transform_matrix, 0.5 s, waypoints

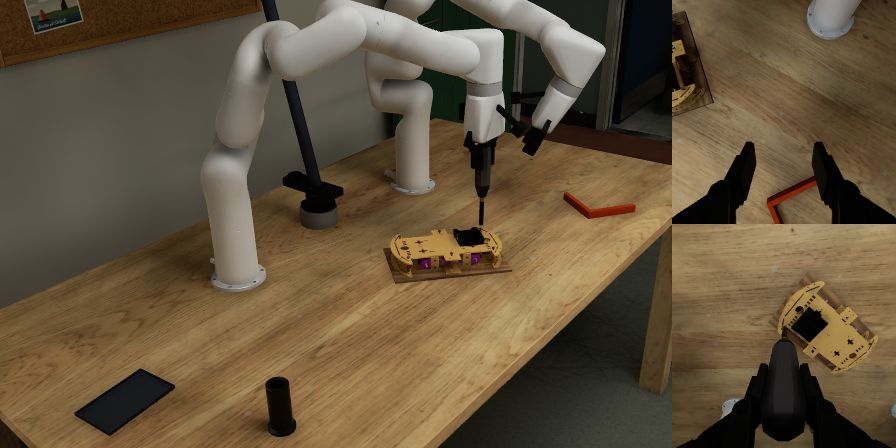R 414 131 232, 0 1 -100, -4 -100 -1, 33. L 400 381 190, -39 -22 -89, -49 87 0, 60. Camera 1227 -1187 815, -63 64 -44, 73 68 -6
right matrix: 0.999 -0.038 0.003 0.414 -0.038 -0.999 0.013 0.131 0.002 -0.013 -1.000 0.232; gripper: 0.033
left matrix: -0.777 -0.494 -0.389 0.400 -0.441 0.869 -0.224 0.381 0.449 -0.003 -0.893 0.190; gripper: 0.060

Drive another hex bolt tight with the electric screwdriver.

right matrix: 0.999 -0.037 0.003 0.412 -0.037 -0.999 0.013 0.129 0.003 -0.013 -1.000 0.223; gripper: 0.000
